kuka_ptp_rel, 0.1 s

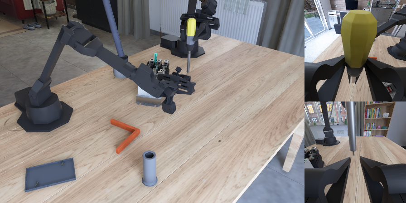R joints 30 34 87 90 66 60, 442 -38 149, -14 97 -21, 99 15 3, 18. L joints 44 21 67 45 43 126, 436 -27 308, 21 -87 -45, -97 -23 -1, 30. Camera 1019 -832 664, -59 60 -54, 72 69 -1

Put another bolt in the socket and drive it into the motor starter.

L: PTP_REL {A1 0.00, A2 0.00, A3 -0.42, A4 -0.25, A5 0.34, A6 0.29}
L: GRIP(19.2)
